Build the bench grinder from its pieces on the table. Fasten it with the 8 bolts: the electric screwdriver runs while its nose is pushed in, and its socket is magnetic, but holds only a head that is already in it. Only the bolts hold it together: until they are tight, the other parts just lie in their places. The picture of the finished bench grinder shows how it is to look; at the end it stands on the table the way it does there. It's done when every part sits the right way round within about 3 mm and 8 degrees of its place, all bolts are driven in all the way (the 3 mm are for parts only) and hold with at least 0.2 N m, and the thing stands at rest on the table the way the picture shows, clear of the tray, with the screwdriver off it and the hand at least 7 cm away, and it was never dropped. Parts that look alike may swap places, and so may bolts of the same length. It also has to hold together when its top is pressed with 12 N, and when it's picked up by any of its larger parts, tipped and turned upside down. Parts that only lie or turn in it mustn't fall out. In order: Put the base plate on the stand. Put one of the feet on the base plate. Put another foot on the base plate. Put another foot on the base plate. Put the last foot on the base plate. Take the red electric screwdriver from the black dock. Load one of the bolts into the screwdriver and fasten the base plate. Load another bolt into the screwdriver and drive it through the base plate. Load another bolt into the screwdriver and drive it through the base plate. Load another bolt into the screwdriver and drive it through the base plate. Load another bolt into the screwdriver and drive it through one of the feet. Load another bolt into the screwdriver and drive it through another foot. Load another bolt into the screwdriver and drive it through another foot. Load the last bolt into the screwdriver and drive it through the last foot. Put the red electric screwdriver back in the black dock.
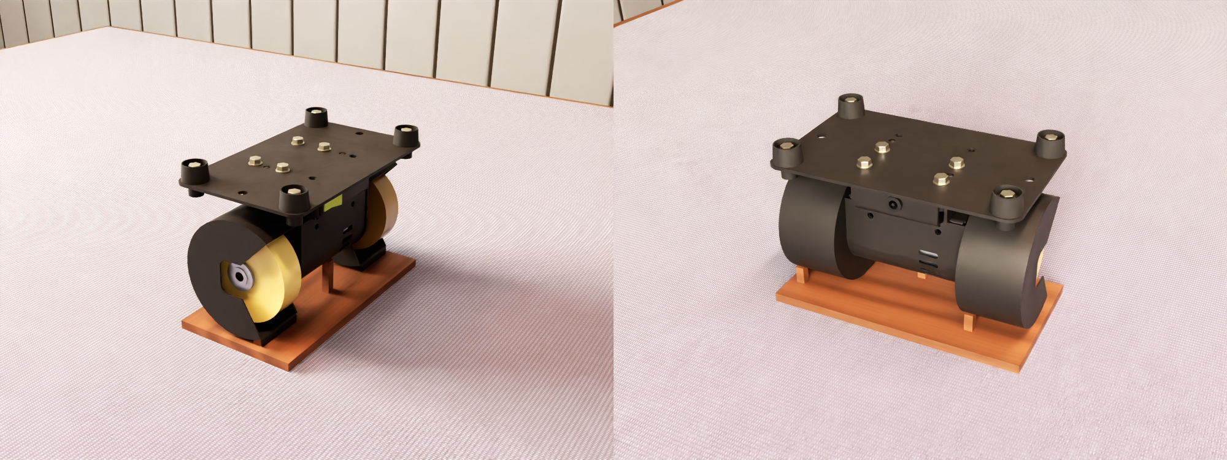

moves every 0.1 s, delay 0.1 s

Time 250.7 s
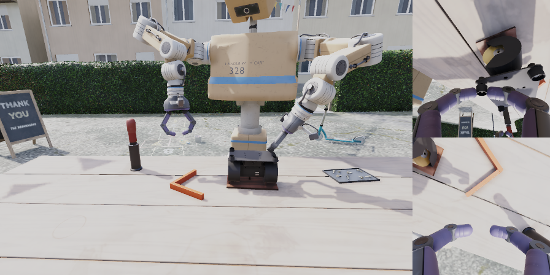C516 R474558444504599486404500472024t500479630i500520631e443460491 L555565425453584526452500412013t500516630i500486631e630486439

hold
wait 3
Lt500499500
hold
hold
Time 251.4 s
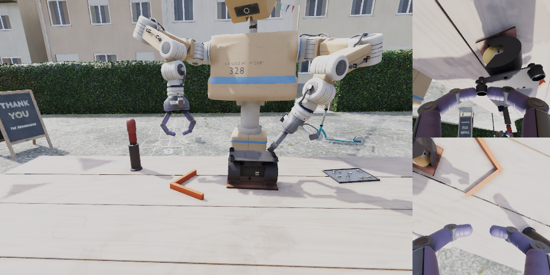C516 R474558444504599486404500472024t500479630i500520631e443460491 L555565425453584526452500412013t500516630i500486631e630486439

hold
hold
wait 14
L500500502
L500501502
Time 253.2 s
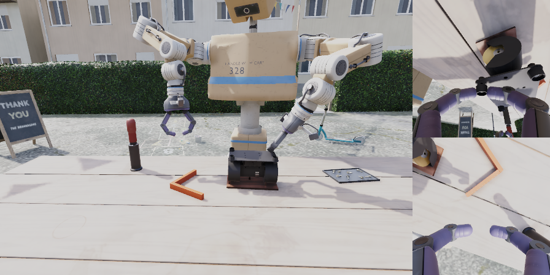C516 R474558444504599486404500472024t500479630i500520631e443460491 L555565426453584526452500412013t500516630i500486631e630486439

L501502501
L501502501
L500502501
hold
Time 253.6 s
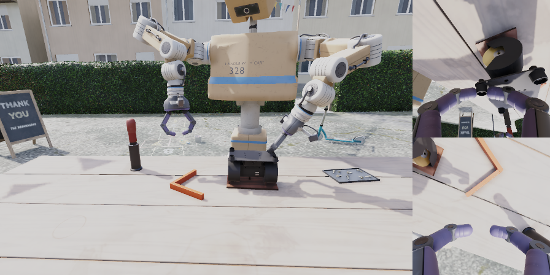C516 R474558444504599486404500472024t500479630i500520631e443460491 L555567425453584526452500412013t500516630i500486631e629487439

Lt500498499
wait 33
L501498502
hold
L502497501
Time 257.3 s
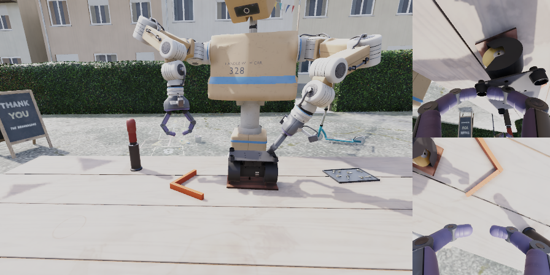C516 R474558444504599486404500472024t500479630i500520631e443460491 L555567426453584526452500412012t500515630i500487630e629487439

hold
hold
hold
hold
hold
hold
hold
hold
hold
hold
hold
hold
hold
hold
hold
hold
hold
hold
hold
hold
hold
hold
hold
hold
Li500502499
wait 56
R500498501t500499500i500501500 Lt500499500
R497496502500501500500 Li500501500
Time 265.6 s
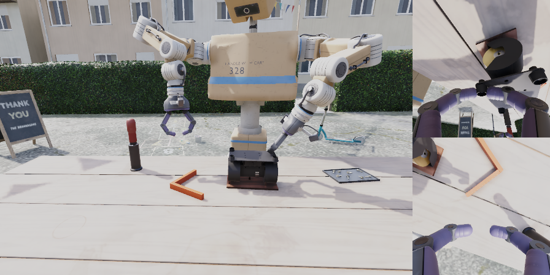C516 R474558444504599486404500472024t500479630i500520631e443460491 L555566425453584526452500412012t500515630i500487630e630487439

R492492503501502500500t500496500i500504500 Lt500501500i500499500
R484486504502504500500t500494500i500506500 Lt500502500i500498500
R475481503502506501500t500496500i500504500 Lt500501500i500499500
R466477503503507501500t500492500i500509500 L500498502t500502500i500498500
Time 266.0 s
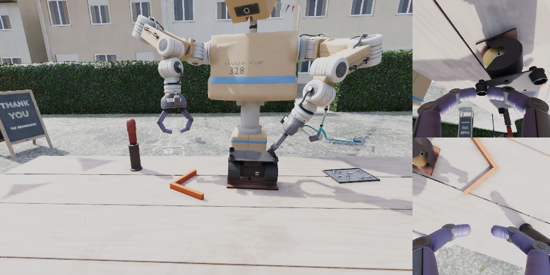C516 R469553446503599488403500477033t500475630i500524631e440457495 L555566425453584526452500412014t500517630i500485631e630487439

R460475504504508501500t500497500i500503500 L500496502t500504500i500495500
R458474506504509501500t500494500i500506500 L502491502
R458475507504510501500t500497501 L504485502
R458477507504510501500t500497500 L508477502
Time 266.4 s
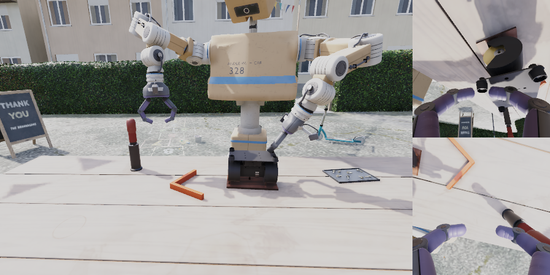C516 R451543448501600493401500489044t500469630i500530631e435452502 L556564426453584526452500412022t500520630i500481631e631485439

R459482507504509501500t500499500 L514471502i500499500e513481500
R464492506504508501500 L521468504501501500500
R469504504503507501500 L528467506
R479517503502505501500 L534469507
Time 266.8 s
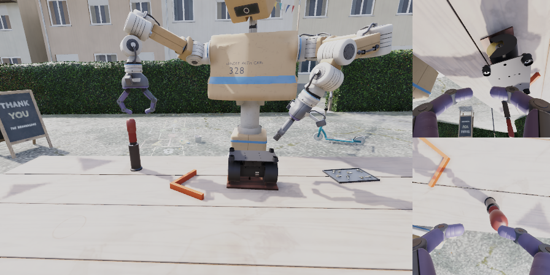C516 R434538451501600499400501503048t500467630i500532631e434452504 L562552427453584526452500412024t500521630i500480631e641476440

R488527503501503501500 L538470506
R495531503 L539472507
R498533502500501501500 L540474509
R500530501 L536479508
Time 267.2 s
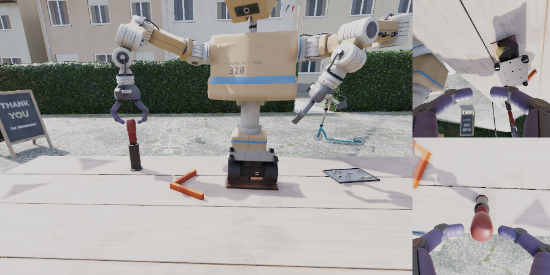C516 R428550451500600501400500507048t500467630i500532631e433460501 L579539429453584526452500412024t500521630i500480631e657470446

R501526500 L531484507
R501517500 L522490505
R501509501 L513494503
R501504501 L507496501
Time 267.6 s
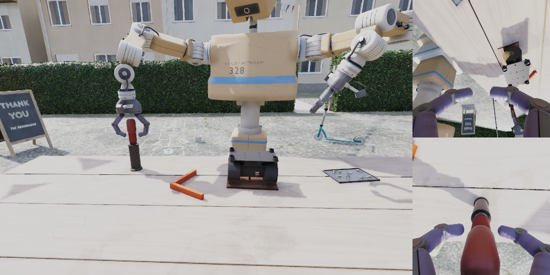C516 R428561451500600501400500507048t500467630i500532631e433465499 L590534431453584526452500412024t500521630i500480631e664468450

L502498501500500500500
hold
hold
hold
